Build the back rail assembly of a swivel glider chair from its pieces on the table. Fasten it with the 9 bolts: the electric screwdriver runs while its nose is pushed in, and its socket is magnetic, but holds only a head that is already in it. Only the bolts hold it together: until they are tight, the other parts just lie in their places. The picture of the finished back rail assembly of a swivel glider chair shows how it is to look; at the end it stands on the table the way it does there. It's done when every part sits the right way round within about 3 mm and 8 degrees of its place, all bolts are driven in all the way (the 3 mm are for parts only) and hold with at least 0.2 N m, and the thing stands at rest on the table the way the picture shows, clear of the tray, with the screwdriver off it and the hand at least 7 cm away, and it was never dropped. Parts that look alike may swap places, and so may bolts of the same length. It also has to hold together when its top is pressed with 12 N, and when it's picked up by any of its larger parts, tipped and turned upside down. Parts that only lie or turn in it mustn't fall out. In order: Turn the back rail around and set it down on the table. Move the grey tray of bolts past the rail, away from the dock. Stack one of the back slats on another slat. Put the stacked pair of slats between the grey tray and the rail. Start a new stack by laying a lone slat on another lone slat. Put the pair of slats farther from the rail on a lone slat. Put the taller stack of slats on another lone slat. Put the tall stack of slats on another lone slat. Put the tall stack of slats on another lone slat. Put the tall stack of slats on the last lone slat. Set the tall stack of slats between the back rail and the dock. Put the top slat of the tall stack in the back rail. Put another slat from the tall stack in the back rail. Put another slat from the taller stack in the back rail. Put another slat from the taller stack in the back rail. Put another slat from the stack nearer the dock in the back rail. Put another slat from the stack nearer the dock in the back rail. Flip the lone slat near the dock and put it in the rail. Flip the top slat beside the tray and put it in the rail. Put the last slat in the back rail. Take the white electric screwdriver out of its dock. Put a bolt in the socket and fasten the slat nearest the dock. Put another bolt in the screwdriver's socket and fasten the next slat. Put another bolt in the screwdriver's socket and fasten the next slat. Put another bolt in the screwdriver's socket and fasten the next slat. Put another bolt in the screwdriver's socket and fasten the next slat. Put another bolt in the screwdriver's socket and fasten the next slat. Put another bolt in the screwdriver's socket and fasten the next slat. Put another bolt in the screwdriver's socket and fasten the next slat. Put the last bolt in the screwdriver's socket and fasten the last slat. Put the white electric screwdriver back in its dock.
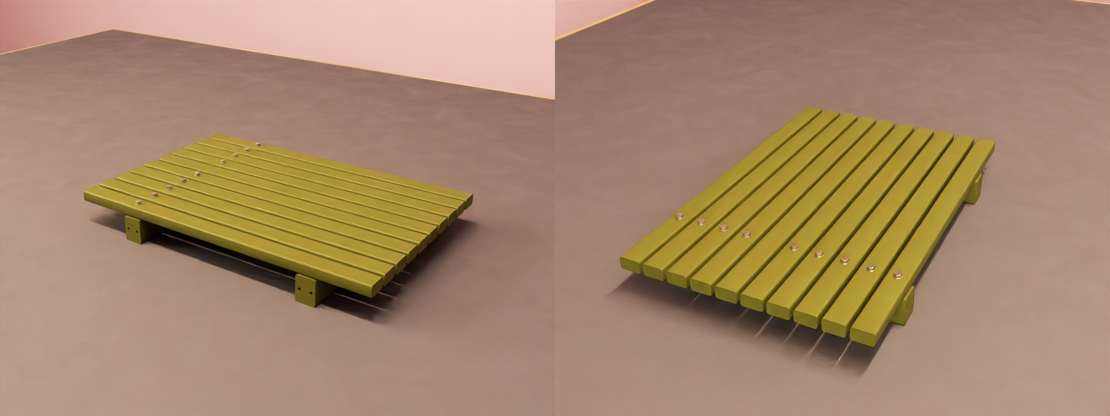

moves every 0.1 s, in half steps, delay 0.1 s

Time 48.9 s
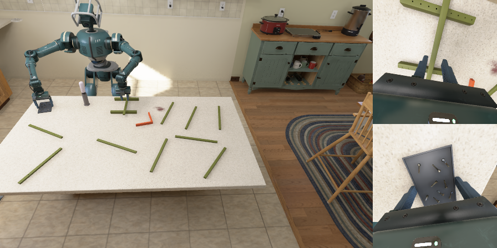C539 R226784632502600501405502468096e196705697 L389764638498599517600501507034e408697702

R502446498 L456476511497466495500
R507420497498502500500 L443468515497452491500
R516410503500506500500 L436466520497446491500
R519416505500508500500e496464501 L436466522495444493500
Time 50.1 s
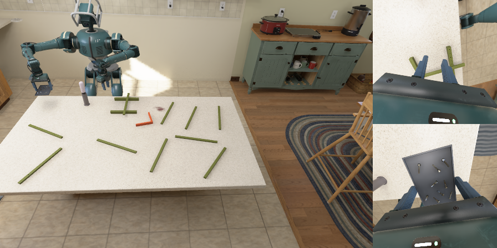C539 R236743635501600501402502482096e194689698 L352743650500600508537493592034e403685699

R526426504500508500500e515468492 L436466520496446497500e467472489
R526424504500510500500 L436468520496444497500
R523426506500510500500 L434466522496444497500
R521430506500508500500 L434466522496444497500
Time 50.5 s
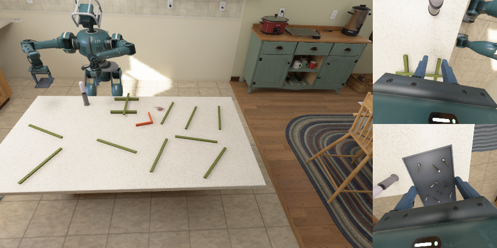C539 R241729636502600501401502488096e198683696 L339736654500600505501495600034e396679696

R515446505498506500500 L434464520498444498500
R510462502498504500500 L434462520498444500500e455464493
R506478501 L434462522496444499500
L436464522496446497500
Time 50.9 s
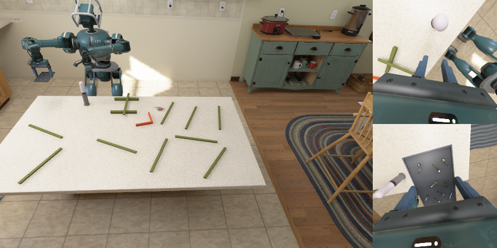C539 R245717637502600501400502494096e200678695 L324728659501600503459497591034e386672694

L436466520496446499500
L438466518496446499500
L451474514498458500500
L466482511498472500500e471480503
